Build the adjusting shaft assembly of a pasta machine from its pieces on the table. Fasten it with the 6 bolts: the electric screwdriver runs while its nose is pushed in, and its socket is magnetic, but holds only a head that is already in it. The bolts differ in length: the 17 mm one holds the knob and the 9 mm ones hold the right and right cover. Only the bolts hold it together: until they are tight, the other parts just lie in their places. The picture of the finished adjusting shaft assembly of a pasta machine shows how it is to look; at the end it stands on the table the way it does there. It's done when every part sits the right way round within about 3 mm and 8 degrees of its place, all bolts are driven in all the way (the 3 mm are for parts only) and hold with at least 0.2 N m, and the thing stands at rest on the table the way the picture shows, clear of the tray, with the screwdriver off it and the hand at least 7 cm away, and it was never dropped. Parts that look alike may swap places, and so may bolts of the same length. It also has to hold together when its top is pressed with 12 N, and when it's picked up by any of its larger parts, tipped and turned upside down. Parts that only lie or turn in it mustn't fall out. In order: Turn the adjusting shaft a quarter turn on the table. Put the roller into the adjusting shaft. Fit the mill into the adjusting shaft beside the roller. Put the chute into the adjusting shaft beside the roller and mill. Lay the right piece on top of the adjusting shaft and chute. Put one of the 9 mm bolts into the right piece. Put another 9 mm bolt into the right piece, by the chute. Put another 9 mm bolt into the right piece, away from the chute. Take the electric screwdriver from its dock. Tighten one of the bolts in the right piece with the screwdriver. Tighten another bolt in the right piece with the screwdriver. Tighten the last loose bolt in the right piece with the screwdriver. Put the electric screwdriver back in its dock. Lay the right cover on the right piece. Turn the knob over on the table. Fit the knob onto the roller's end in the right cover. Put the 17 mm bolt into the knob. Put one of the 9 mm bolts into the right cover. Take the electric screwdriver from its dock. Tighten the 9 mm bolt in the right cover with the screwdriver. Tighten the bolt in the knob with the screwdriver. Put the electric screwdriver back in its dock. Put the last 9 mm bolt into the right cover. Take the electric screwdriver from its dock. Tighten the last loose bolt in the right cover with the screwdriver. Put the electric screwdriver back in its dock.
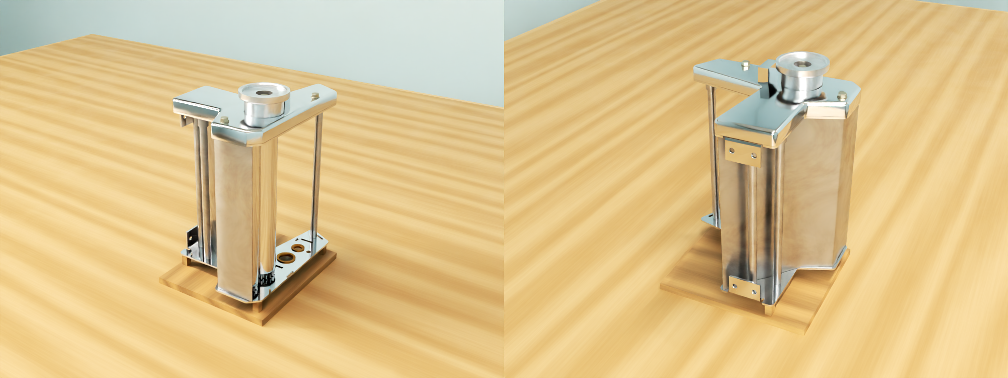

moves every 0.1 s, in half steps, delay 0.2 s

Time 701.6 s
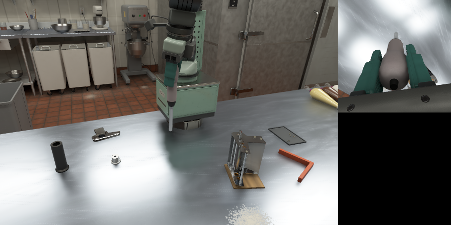C526 R501552408488598516532489594034e515466475

R403508503500510500500
R400508506500512500500
R399508504498512501500
R400510506498512501500
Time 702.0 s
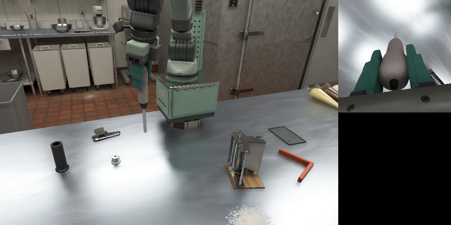C526 R480554408490598517540488591034e508468472

R403510509498510501500
R400510512497510503500
R403510512496510501500
R401510516496512501500
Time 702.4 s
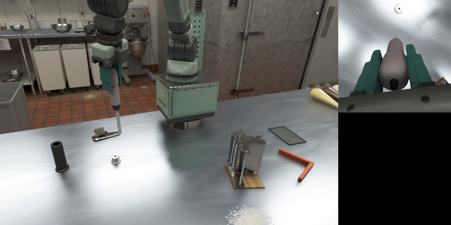C526 R458557410491598517548489587034e499472468

R402510517496510501500
R400512522496510501500
R403514522494510502500
R402514523495510504500
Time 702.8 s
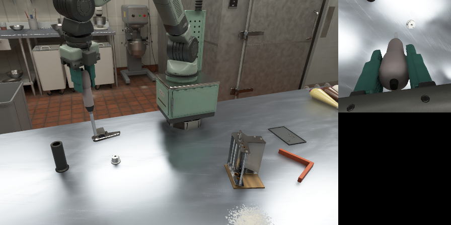C526 R437559413492599515555492583034e489477466

R404516523495510504500
R410518524494510502500
R423522521494508502500
R442530515495506504500
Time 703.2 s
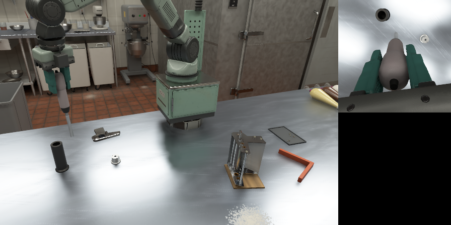C526 R416563418491599512561496579034e478483465

R465538508
R481548506498502501500
R493558501
R497568500
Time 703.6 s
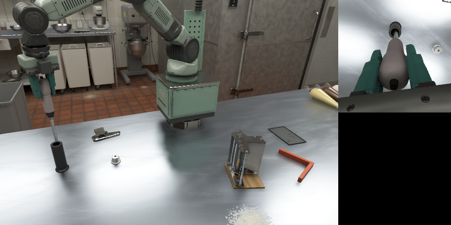C526 R403570421490599509565500576034e470489465

R500572500
R501568502
R500560500
R500546500
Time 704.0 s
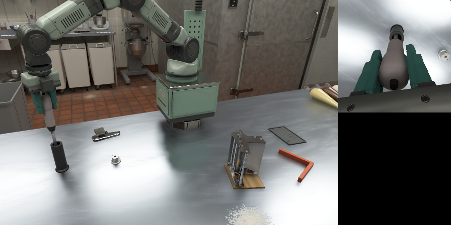C526 R401584422490599509565500576034e467494463

R502528499
R502514499
hold
hold
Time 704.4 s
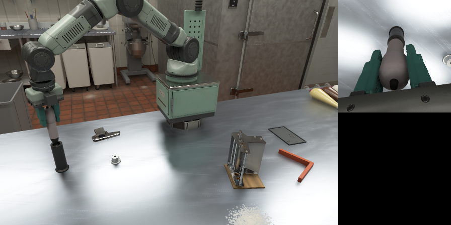C526 R402595422490599509565500576034e465498461

hold
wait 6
R500502500
R502504499
R502506499
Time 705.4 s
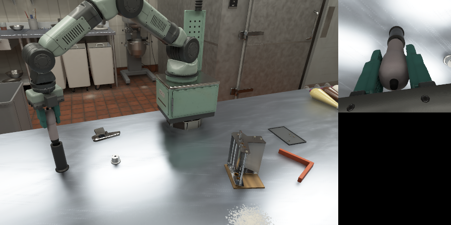C526 R402595421490599509565500576034e465499461

R500506500
R500506500
R500506500
R500506500
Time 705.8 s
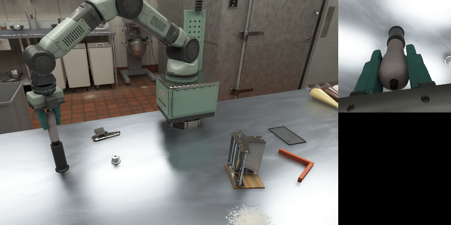C526 R402597421490599509565500576034e464499460

R500506500
R500498500500500500500
hold
hold
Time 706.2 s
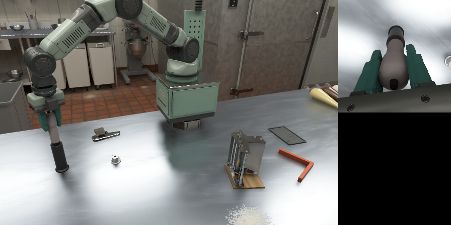C526 R402598421490599508565500576034e464500460

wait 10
R500500500500500500521
hold
hold
hold
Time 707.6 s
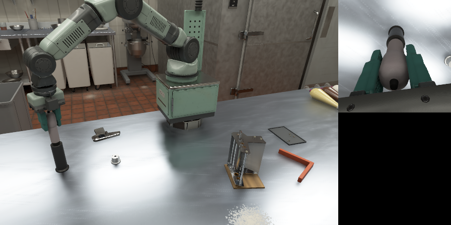C526 R402598421490599509565500576034e464500460

hold
R500500500
hold
R500496500
R500492500
R502486499
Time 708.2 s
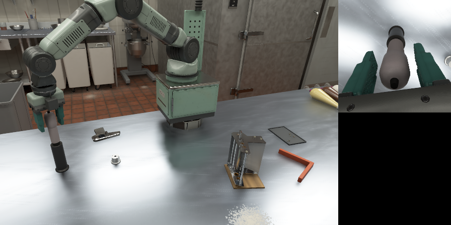C526 R402598421490599509565500576055e464500460

R503478500
R504470499
R505462496
R505454496
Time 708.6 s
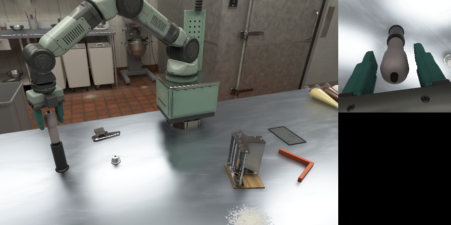C526 R402595421490599509565500576055e465498461

R506448498
R503452497
R503460497
R504472499
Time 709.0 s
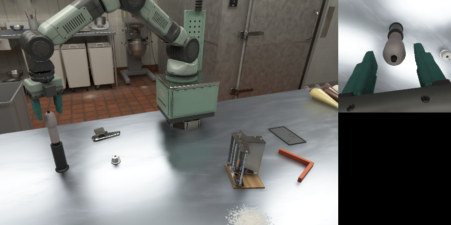C526 R403585420490599509565500576055e467494463

R503482500
R500492500
hold
hold
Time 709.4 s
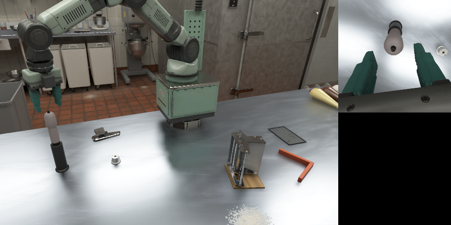C526 R404579420490599509565500576055e469491464

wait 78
R501500502
R500500503500502500500
R499500508500508500500
R500500516500516500500
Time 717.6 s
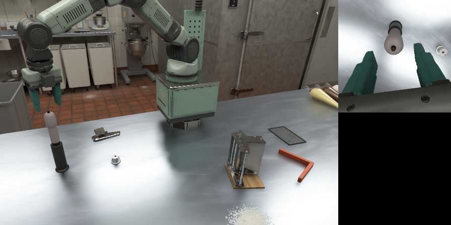C526 R404578420490599509565500576055e469491464

R500500521499524498500
R499500530497530497500
R500500534497532497500
R501500538499534498500
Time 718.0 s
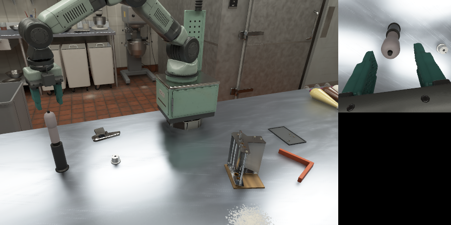C526 R404578423491599509573500568055e469491464

R502506540500538497500
R504512539500538497500
R504516536500536497500
R504520533499536496500
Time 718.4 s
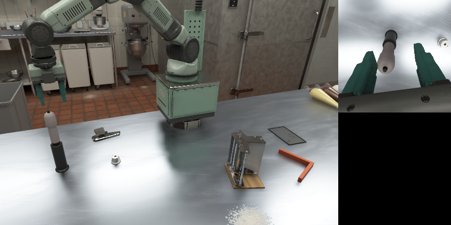C526 R404579431496599510588499547055e469488467

R505522530499536496500
R508524528500536497500
R511526525500536497500
R511526525500536494500
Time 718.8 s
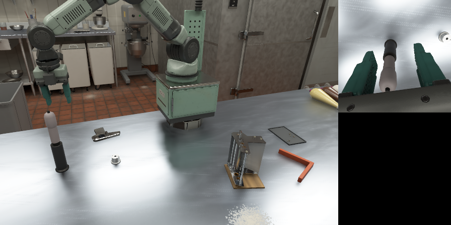C526 R405583439501600510598497521055e468488468

R511526525500536494500
R509526523499536496500
R509524523500536497500
R508522522500536497500
